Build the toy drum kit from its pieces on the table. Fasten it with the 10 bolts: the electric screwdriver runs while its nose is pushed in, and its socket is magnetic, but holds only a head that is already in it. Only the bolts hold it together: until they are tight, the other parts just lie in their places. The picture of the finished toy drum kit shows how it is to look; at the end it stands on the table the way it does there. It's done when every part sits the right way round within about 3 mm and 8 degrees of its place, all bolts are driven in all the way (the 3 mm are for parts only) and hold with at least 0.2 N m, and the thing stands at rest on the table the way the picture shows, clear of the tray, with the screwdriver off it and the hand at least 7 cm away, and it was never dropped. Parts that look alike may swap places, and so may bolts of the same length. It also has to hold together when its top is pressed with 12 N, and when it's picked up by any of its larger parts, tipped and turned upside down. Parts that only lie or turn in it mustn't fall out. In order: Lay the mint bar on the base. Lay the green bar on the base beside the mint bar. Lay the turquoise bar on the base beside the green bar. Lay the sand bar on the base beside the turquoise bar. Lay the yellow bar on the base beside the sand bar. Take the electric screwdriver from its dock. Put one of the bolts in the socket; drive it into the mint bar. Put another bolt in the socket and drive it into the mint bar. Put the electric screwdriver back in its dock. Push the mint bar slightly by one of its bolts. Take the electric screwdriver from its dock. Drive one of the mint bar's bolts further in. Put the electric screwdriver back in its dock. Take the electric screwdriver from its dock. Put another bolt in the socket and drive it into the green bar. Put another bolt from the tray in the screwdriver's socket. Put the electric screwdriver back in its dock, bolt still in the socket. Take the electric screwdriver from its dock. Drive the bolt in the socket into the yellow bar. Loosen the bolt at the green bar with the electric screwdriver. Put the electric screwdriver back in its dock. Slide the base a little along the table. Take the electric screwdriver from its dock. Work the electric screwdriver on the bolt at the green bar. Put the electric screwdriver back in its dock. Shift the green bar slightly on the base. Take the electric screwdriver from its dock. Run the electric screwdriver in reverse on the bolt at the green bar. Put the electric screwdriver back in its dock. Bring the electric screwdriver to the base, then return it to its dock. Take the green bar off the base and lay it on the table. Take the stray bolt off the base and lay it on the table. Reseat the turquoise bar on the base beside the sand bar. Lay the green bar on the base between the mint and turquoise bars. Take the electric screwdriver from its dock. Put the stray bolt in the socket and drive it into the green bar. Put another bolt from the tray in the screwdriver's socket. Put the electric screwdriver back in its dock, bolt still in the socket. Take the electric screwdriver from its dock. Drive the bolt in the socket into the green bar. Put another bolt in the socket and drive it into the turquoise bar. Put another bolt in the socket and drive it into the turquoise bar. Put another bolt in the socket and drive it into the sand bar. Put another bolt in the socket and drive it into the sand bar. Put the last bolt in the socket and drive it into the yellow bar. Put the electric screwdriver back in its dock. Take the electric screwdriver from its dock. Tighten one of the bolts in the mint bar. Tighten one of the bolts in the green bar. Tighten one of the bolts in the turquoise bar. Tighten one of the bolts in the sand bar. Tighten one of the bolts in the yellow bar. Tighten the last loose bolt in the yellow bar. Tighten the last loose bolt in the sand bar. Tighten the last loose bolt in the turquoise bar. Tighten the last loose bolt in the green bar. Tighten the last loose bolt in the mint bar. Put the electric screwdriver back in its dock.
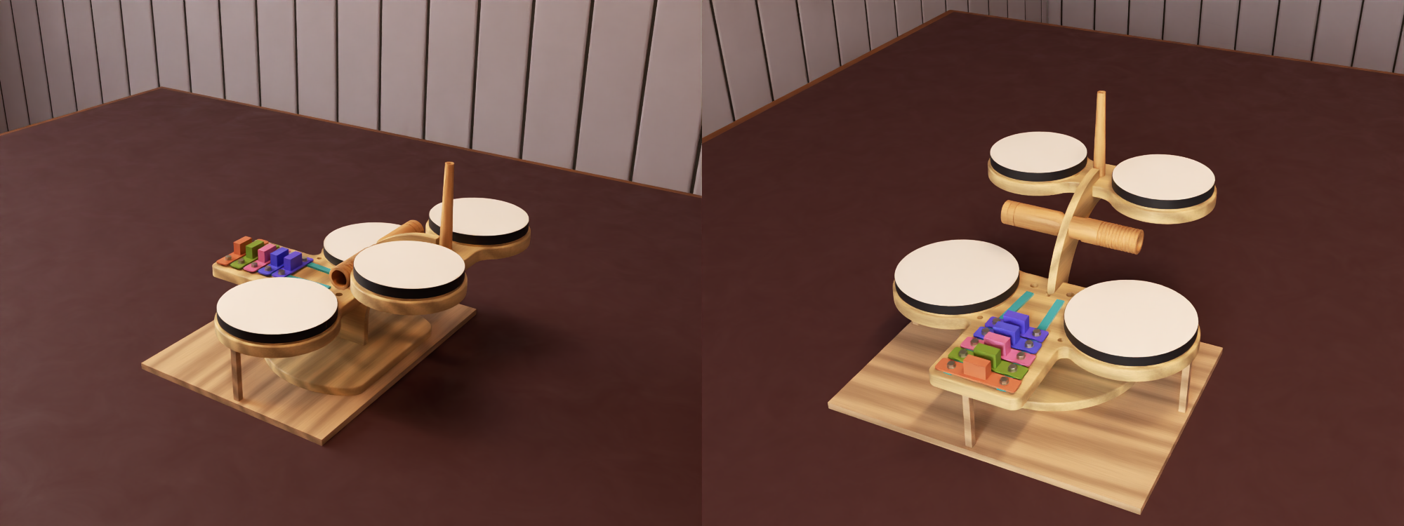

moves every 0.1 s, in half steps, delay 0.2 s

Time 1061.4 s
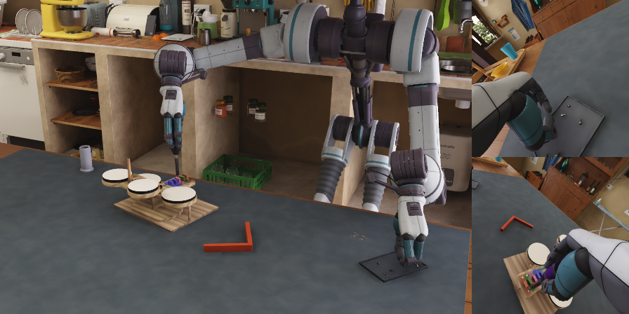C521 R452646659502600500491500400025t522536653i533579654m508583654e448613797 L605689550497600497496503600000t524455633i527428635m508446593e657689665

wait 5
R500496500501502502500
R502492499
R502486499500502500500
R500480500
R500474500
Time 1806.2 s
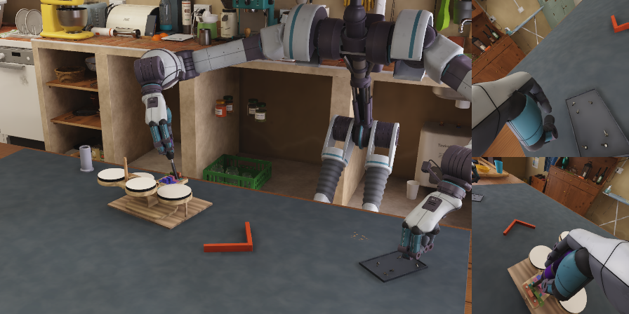C521 R446650657522597504499505400025t522536653i533581654m510582653e447617790 L609678541500600500578500563000t524456634i527428636m509446593e719626626

R501500497493466500500
R501500497493466500500
R502500496492466498500
R501502497493466500500
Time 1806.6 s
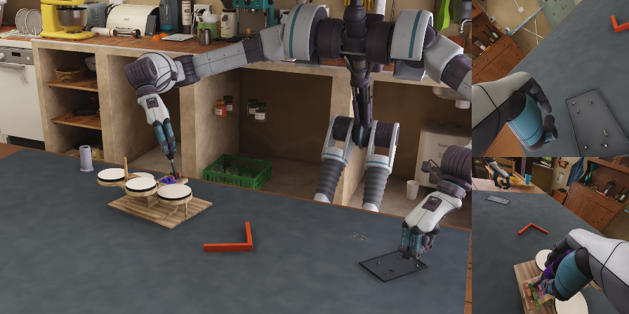C521 R446650657521598504527498404025t522536653i533581654m510582653e447621786 L609678541500600500578500563000t524456634i527428636m509446593e719626626

R501500497493466500500
R502500499494466499500
R502500499494466499500
R502500499493466500500
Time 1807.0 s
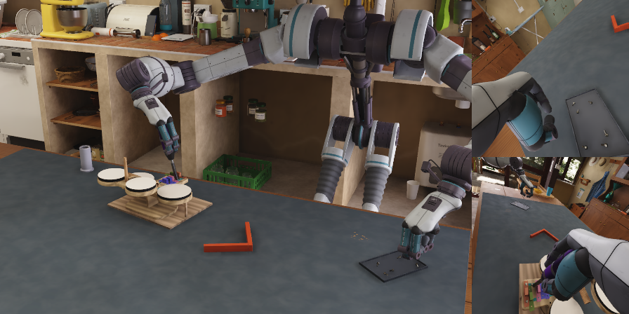C521 R446650656521598504550493414025t522536653i533581654m510582653e448626779 L609678541500600500578500563000t524456634i527428636m509446593e719626626

R501500497493466500500
R502500499496466500500t502527491
R502500496496474500500
R502500499498486501500
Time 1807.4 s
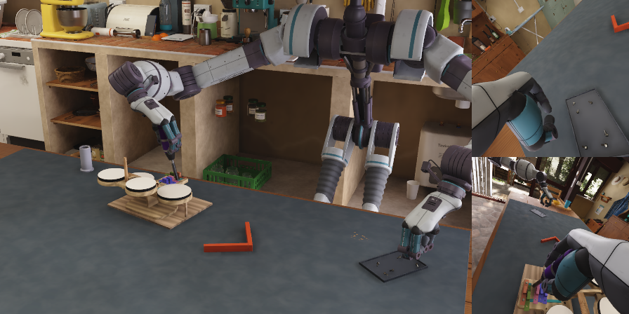C521 R446650656520598503567489427025t522536653i533581654m510582653e448629771 L609678541500600500578500562000t524456634i527428636m509446593e719626626

R500500500500496500500
hold
hold
hold
